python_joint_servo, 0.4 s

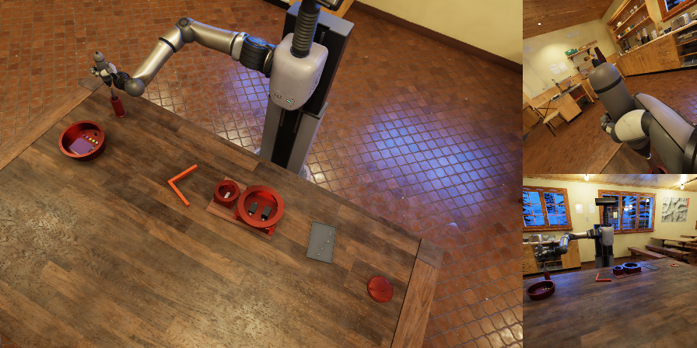R joints 114 92 49 88 12 91 12, 370 -684 236, 49 -84 -22, -87 -50 -3, 0, tips 14 41 101, 18 47 105, 4 46 104, -11 46 104. Torso joints 754. Base. Camera 977 258 1168, -50 -17 -85, -47 88 10
arm.servo_j([1.981, 1.598, 0.853, 1.543, 0.203, 1.592, 0.206])
arm.gripper.move(0.000)
arm.move_thumb(0.014, 0.041, 0.101)
arm.move_index(0.018, 0.047, 0.105)
arm.move_middle(0.004, 0.046, 0.104)
arm.move_ring(-0.011, 0.046, 0.104)
torso.move(0.754)
base.move(0.000, 0.000, 0.000)

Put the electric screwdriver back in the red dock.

arm.servo_j([1.899, 1.523, 0.767, 1.484, 0.268, 1.547, 0.362])
arm.move_thumb(0.017, 0.048, 0.097)
arm.move_index(0.017, 0.038, 0.101)
